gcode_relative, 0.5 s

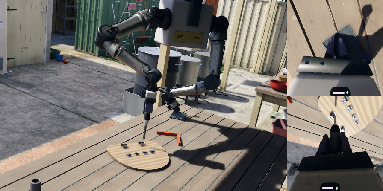R 388 -355 232, 0 0 -100, 92 -39 0, 31. L -83 113 25, -7 67 -74, 99 11 0, 11. Base. Camera 1803 -1072 801, -86 41 -30, 39 91 13

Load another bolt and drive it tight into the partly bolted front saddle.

T1 G91 G1 X0.0 Y0.0 Z0.0 A0.0 B0.0 C0.0 S0.0
T2 G91 G1 X0.5 Y1.5 Z11.7 A-0.7 B0.4 C-1.0 S11.0
